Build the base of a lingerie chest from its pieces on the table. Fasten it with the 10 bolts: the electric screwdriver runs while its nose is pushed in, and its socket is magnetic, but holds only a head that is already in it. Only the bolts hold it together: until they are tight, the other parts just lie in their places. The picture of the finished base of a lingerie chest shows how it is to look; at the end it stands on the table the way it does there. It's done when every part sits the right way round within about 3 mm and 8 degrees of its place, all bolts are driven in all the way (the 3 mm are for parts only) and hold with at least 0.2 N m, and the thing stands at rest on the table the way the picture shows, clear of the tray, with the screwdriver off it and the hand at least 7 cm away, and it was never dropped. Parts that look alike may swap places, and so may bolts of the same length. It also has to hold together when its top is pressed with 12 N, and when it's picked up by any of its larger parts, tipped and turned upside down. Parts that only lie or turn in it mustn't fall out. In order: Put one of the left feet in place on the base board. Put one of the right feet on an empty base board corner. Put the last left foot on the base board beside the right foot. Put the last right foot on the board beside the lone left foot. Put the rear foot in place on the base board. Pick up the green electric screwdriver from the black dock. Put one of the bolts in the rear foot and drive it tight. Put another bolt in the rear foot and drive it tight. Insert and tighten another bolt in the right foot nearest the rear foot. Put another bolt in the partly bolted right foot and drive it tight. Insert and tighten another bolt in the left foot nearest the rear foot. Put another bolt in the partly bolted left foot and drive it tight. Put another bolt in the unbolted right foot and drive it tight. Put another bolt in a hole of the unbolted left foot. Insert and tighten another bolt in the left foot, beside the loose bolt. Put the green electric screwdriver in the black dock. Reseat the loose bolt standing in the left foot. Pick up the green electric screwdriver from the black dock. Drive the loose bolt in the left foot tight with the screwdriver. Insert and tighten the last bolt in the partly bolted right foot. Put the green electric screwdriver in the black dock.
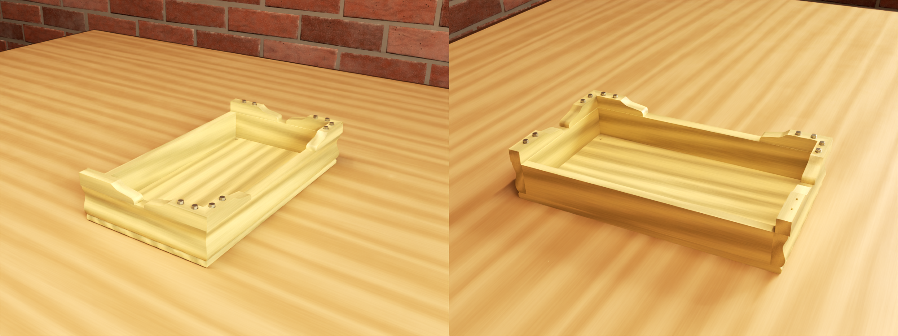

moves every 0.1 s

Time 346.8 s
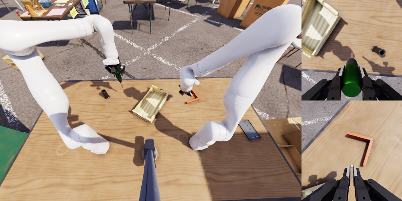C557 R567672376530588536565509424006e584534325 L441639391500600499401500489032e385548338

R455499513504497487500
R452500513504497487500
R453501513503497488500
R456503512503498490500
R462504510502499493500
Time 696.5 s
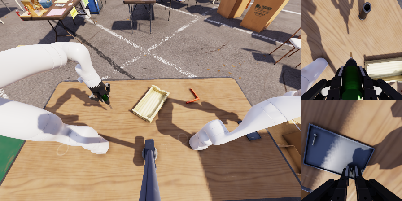C557 R689698321500600500449500586012e648554303 L427641341502600502563497578034e413527270

R501501500
R500503500
hold
R500502500
hold
R500502500500500500494
R500502500500500500494
R500502500500500500494
hold
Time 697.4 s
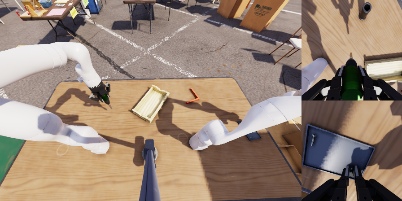C557 R689699321500600500451500587012e649554303 L427641341502600502563497578034e413527270

hold
hold
hold
hold
hold
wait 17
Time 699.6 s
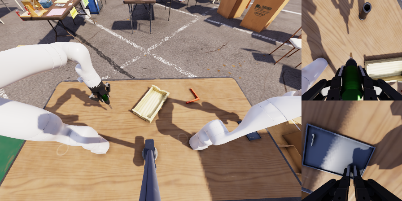C557 R689699321500600500451500587006e649554303 L427641341502600502563497578034e413527270

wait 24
R499501500
R499498500
R499495500500502500500
R500492500500505500500
R500493500500509500500
R500495500500515500500
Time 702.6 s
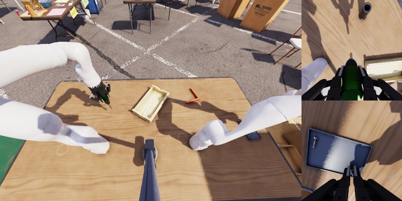C557 R689697321500600500457500590006e647553303 L427641341502600502563497578034e413527270

R500496500500521500500
R500497500500526500500
R500497500500529500500
R499497499500531500500e495498508
R499497499500531500500
